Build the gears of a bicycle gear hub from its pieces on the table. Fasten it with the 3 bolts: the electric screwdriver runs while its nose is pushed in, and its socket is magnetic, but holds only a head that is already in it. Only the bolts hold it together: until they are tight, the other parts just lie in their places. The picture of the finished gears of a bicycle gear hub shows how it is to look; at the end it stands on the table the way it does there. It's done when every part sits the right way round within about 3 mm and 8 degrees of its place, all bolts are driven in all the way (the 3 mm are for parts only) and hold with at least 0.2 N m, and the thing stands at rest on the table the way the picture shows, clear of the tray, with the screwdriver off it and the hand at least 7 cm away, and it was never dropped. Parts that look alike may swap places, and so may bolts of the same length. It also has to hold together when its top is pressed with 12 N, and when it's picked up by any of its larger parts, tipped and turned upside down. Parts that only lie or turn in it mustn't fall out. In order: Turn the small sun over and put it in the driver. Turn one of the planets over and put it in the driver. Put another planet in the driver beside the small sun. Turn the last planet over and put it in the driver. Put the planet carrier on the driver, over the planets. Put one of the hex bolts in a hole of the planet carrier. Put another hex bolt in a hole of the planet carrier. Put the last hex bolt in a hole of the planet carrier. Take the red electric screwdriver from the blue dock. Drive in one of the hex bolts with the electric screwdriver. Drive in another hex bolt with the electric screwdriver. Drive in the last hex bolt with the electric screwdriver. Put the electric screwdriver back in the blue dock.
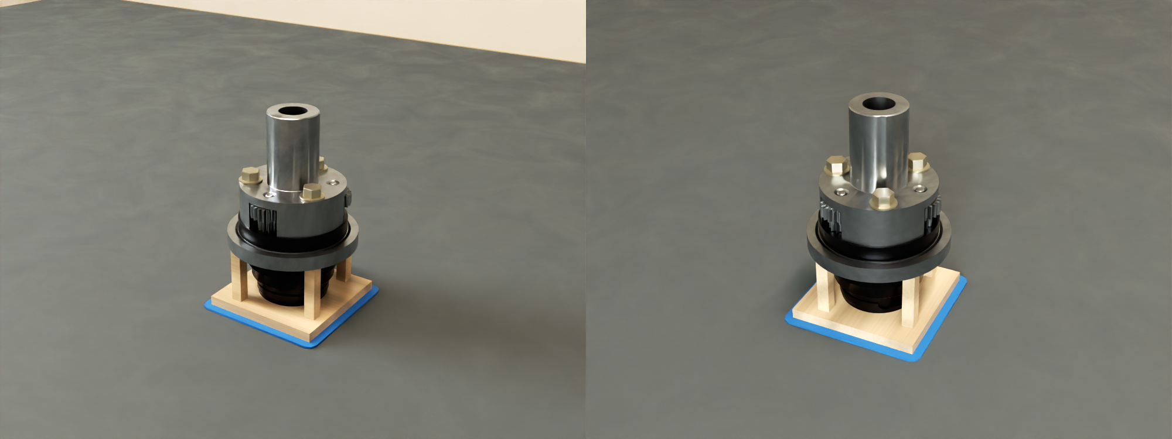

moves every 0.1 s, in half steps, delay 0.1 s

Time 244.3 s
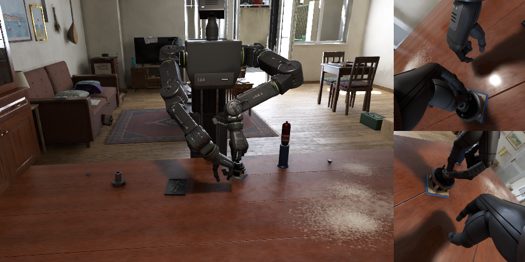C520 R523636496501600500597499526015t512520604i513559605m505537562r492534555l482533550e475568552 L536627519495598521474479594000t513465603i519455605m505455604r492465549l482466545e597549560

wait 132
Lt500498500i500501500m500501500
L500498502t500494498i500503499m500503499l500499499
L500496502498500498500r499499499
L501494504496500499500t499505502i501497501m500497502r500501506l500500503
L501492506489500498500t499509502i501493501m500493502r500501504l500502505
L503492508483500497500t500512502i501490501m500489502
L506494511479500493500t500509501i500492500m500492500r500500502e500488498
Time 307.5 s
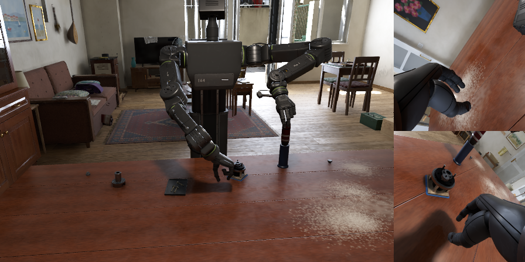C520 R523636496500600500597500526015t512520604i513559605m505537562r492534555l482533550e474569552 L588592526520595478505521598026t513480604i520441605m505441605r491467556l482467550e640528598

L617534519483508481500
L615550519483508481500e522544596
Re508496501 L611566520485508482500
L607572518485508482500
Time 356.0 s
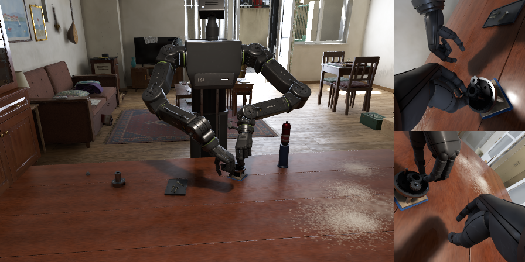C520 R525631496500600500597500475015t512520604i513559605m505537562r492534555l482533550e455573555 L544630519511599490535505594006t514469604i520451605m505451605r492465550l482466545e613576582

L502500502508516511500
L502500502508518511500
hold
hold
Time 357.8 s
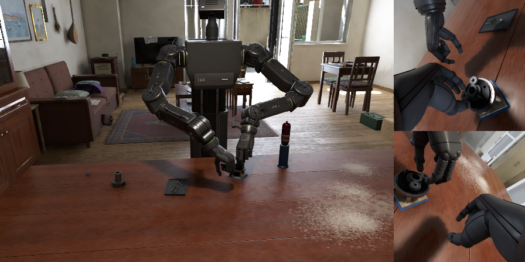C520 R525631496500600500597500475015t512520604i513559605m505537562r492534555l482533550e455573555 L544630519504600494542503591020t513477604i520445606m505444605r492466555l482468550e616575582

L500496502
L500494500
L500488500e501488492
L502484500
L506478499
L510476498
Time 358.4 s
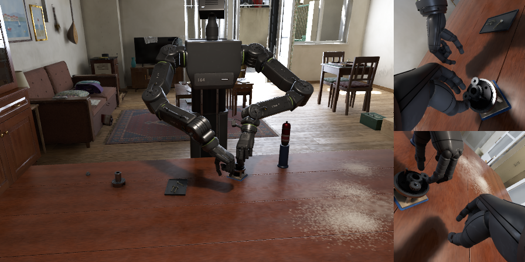C520 R525631496500600500597500475015t512520604i513559605m505537562r492534555l482533550e455573555 L544629519504600494542503591020t513477604i520445606m505444605r492466556l482468550e616573582

L510478498
L508484497
hold
L502494500
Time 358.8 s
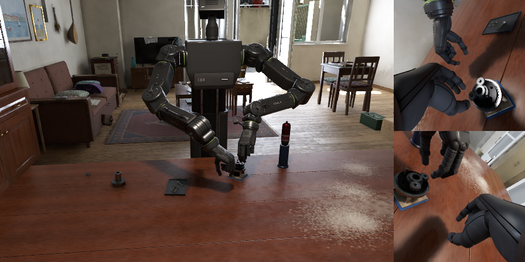C520 R525631496500600500597500475015t512520604i513559605m505537562r492534555l482533550e455573555 L546626518504600494542503591020t513477604i520445606m505444605r492466556l482468550e617571582

hold
hold
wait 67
Rt500498500i500503501m500499502
Rt500489502i501512502m499502515
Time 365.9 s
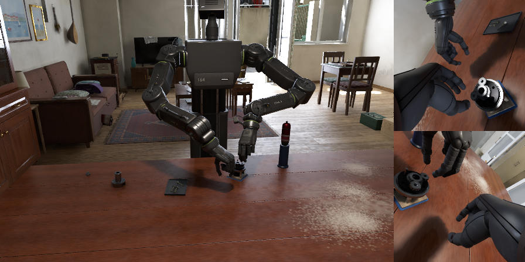C520 R525631496500600500597500475016t512520604i513560606m505537563r492534555l482533550e455573555 L546625518504600494542503591020t513477604i520445606m505444605r492466556l482468550e618571582

Rt500479501i503521501m499515532
Rt500474499i506522499m500543539
Rt501479497i505518497m501545527
Ri504510497m501534509
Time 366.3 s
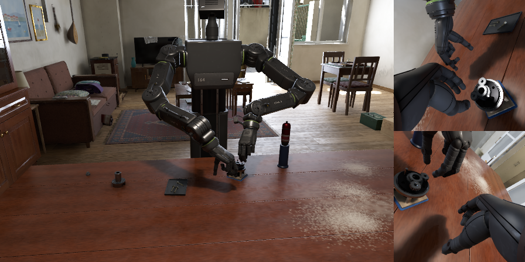C520 R525631496500600500597500475063t512497605i517582606m504563602r492534555l482533550e455573555 L546625518504600494542503591020t513477604i520445606m505444605r492466556l482468550e618571582

Rm501518500
hold
Rm500504500
hold
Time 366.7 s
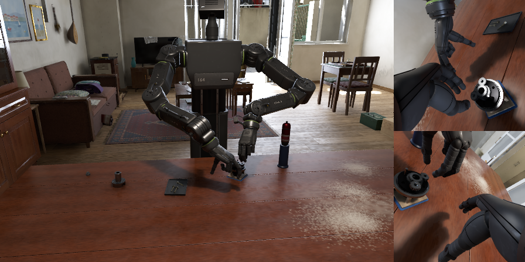C520 R525631496500600500597500475081t513489603i520589604m505589605r492534555l482533550e455573555 L546625518504600494542503591020t513477604i520445606m505444605r492466556l482468550e618571582

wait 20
R496498503498502500500t499504501i500491502m500496500 L500496502
R489498504496504503500t499509502i500486502m500491500 L500490502
R477496506492508503500t500512501i500485501m500489500 L503480506500502500500
R457492507489514504500t500513500i500489500m500489500 L508466511502504500500
R437492509483522507500t500510500i500490500m500488500 L517450519502506500500
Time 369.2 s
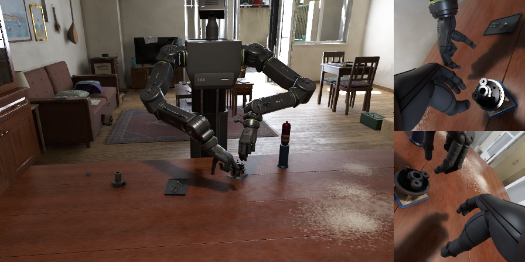C520 R523630496499600497596500472065t513500605i520574606m505580605r492534555l482533550e453573555 L546623518504600494543503590020t513477604i520445606m505444605r492466556l482468550e618570582

R417490512477528510500t500510500i500489500m500488500 L529432530502510502500
R403488514473532511500t500513500i500489500m500488500 L543420539504514501500
R395486516471534511500i500495500m500488500e398492544 L556408545505518503500
R389486517469536511500t500509500i500496500m500495500 L565404550507522503500
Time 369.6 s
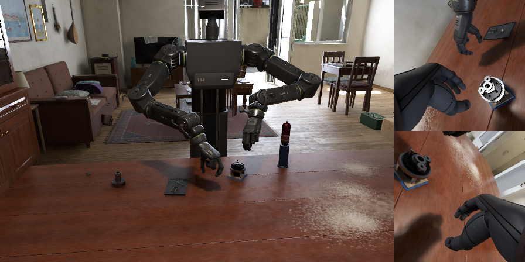C520 R510629497492599486590501457037t513513605i520561606m505565606r492534555l482533550e439573559 L551613523504600495548502588020t513477604i520445606m505444605r492466556l482468550e624565584

R381486518469536511500t500503500m500496500 L568402553507522503500
R375486519469536511500t500499500 L566406554507522503500
R371486516469536511500t500506499i500496499m500495499r500500499 L559412551507520503500
R368488512469536511500t500502500i500500499m500499500r500500501 L552424544505518503500
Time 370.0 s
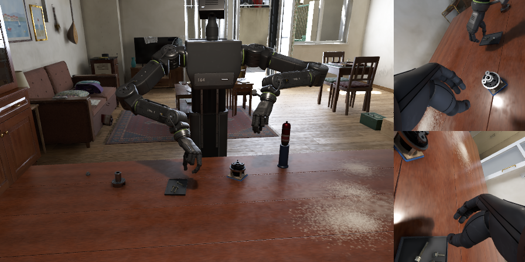C520 R490627499482594472580497440028t513518605i520559606m505559606r492534555l482533550e423573569 L562598531502600498558501582020t513477604i520445606m505444605r492466556l482468550e635554594

R366488511471534511500i500501500 L540442534504514501500
R366488511471532511500r500500501 L528460524
R362488513473532511500 L516476513
R363488517475530510500 L509488507502502500500
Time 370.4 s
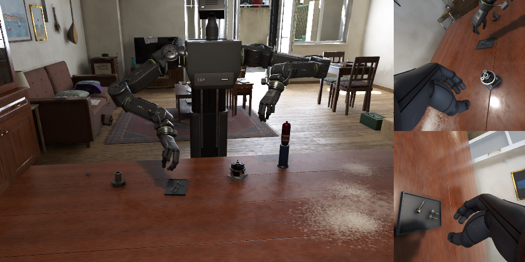C520 R468625500470587462568491427026t513520605i520559605m505558605r492534556l482533550e411572580 L568588536501600499564500577020t513477604i520445606m505444605r492466556l482468550e641547602

R365488519477528510500e447466560
R367488518477526510500
R367488516479526510500
R367492516481524509500
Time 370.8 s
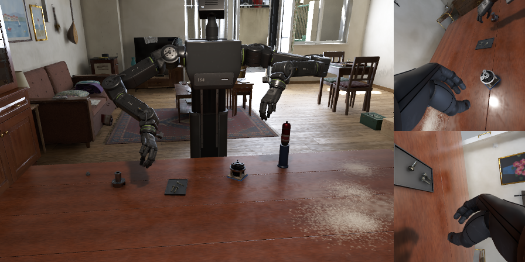C520 R446623503460580456556484419026t513520605i520559605m505558605r492534556l482533550e402567591 L569588536501600500564500577020t513477604i520445606m505444605r492466556l482468550e641546603

R363494517483522509500
R359498516483520509500
R358502514485518507500
R362510513487516506500
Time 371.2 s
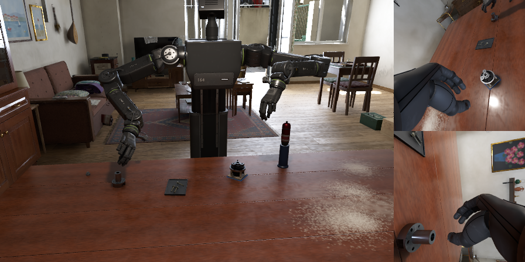C520 R423622505451574454546478414026t513520605i520559605m505558605r492534556l482533550e396560599 L569588536501600500564500577020t513477604i520445606m505444605r492466556l482468550e641546603

R366518513489514506500
R370526512490512504500
R372536514492510503500 L500500502
R373544515492508503500e501510508
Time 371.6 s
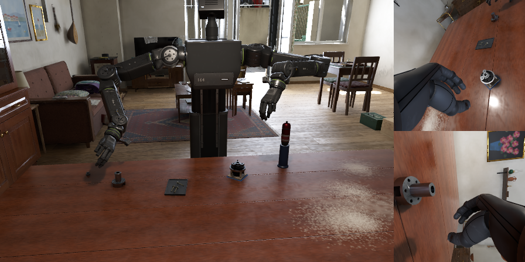C520 R399626506445570454540473412026t513520605i520559605m505558606r492534556l482533550e393556605 L569588536501600500564500577020t513477604i520445606m505444605r492466556l482468550e641546603

R372550514494508503500
R374550511494506503500
R384548510
R402544510498504502500
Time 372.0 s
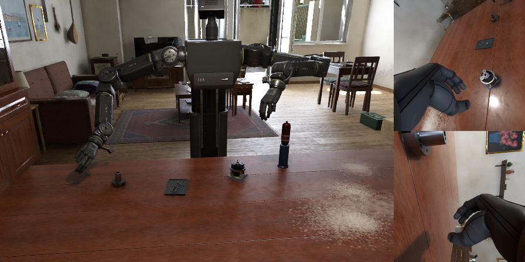C520 R381633508443567453538471412026t513520605i520559605m505558606r492534556l482533550e394559605 L569588536501600500564500577020t513477604i520445606m505444605r492466556l482468550e641546603

R425538513
R449526511
R471514509
R489506504
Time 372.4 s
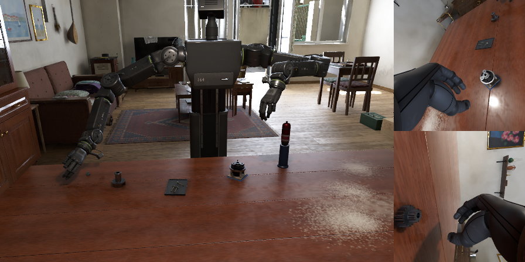C520 R369639509442567454537471412026t513520605i520559605m505558606r492534556l482533550e397566605 L569588536501600500564500577020t513477604i520445606m505444605r492466556l482468550e641546603

hold
hold
hold
hold
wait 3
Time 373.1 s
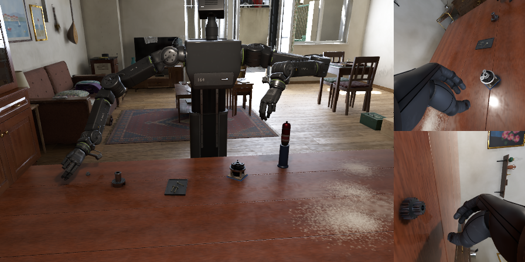C520 R367639509442567454537471412026t513520605i520559605m505558606r492534556l482533550e397567605 L569588536501600500564500577020t513477604i520445606m505444605r492466556l482468550e641546603

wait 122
R500494502
R501492504500502498500
R501486506501504496500
R503482508501510492500
R508480511502516488500
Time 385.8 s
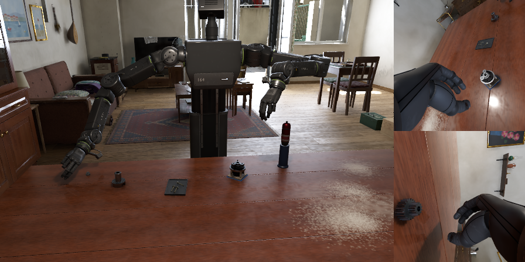C520 R367638510442568455535470411026t513520605i520559605m505558606r492534556l482533550e397566605 L569588536501600500564500577020t513477604i520445606m505444605r492466556l482468550e641546603

R513484516503522481500
R515486518504528475500
R516492520503530471500
R516492520505532471500
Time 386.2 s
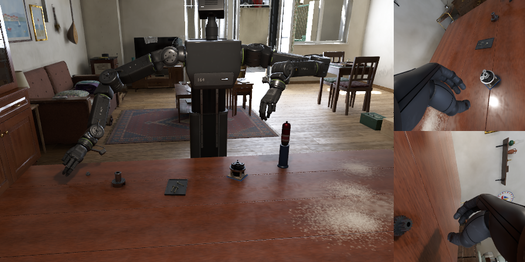C520 R369636512445574463520468407026t513520605i520559605m505558606r492534556l482533550e395562606 L569588536501600500564500577020t513477604i520445606m505444605r492466556l482468550e641546603

R518496521505534471500
R518494521505534471500
R518494521505534471500
R518494521505534469500
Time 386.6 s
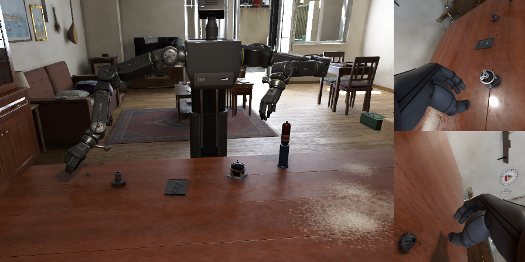C520 R372636515452584474497469405026t513520605i520559605m505558606r492534556l482533550e393557606 L569588536501600500564500577020t513477604i520445606m505444605r492466556l482468550e641546603

R518496521505534469500
R517496519505534469500
R517496519505534471500
R519496519505534471500
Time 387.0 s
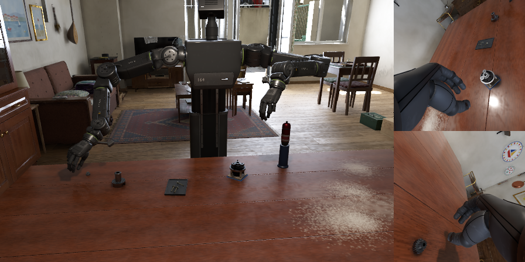C520 R375635518463592485474474407026t513520605i520559605m505558606r492534556l482533550e392554606 L569588536501600500564500577020t513477604i520445606m505444605r492466556l482468550e641546603

R517496519505534471500
R517494519505534471500
R516494522505534471500
R516494522505534469500
